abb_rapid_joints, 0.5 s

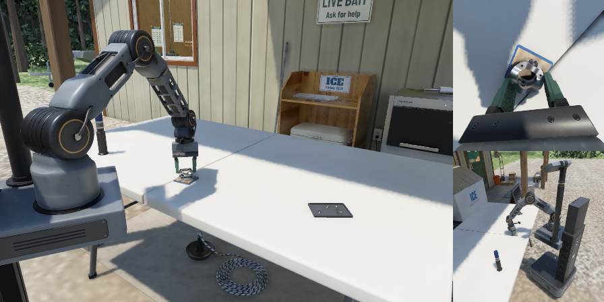R joints -39 48 95 -8 45 149, 429 277 36, -5 -17 -98, -97 23 1, 52. Torso joints 480. Base. Camera 154 -773 475, 37 87 -32, 92 -39 0
MoveAbsJ [-39.4,47.7,95.3,-8.1,45.3,148.8], vmax, fine, tool0;
g_MoveTo 52.1;
Set_torso [480.0];
Set_base [0.0,0.0,0.0];

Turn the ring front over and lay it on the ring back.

MoveAbsJ [-39.2,47.6,96.1,-8.4,44.6,148.8], vmax, fine, tool0;
g_MoveTo 42.2;
